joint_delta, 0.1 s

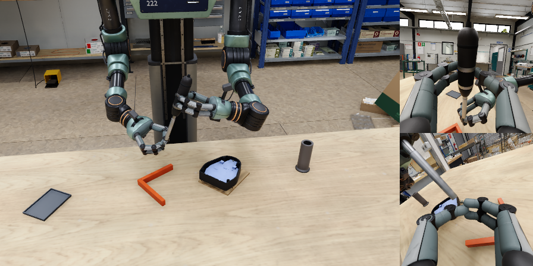R joints -22 -4 98 83 -40 14, 451 -71 120, 74 63 -23, 54 -77 -34, 0, tips 0 -4 129, 12 4 131, -12 3 130. L joints 7 -4 76 105 -92 -7, 448 -12 278, 1 -95 31, -100 0 1, 24, tips 0 21 145, 12 -21 145, -12 -20 146. Torso joints 802. Base. Camera 1354 -86 720, -84 12 -52, 14 99 0

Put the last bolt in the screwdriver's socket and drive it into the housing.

R491487516479496511500t500503498i500497498m500497498 L500500501500500501485t500472487i500521492m500524490 B500500500
